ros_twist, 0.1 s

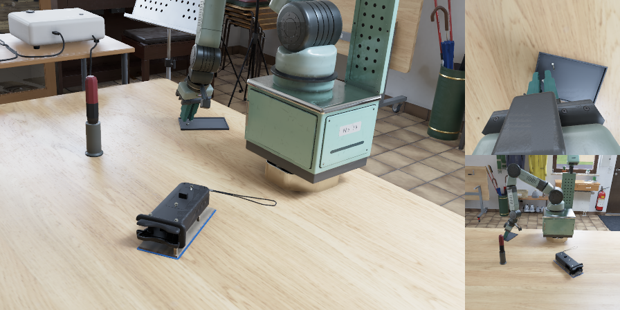R 52 -443 793, -5 -43 -90, -99 11 0, 11. Camera 1019 914 1405, -59 -70 -40, -78 63 6

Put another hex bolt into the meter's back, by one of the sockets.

twist: {linear: {x: -0.004, y: -0.001, z: 0.003}, angular: {x: -0.21, y: 0.07, z: -1.29}}
gripper: {position: 0.011}
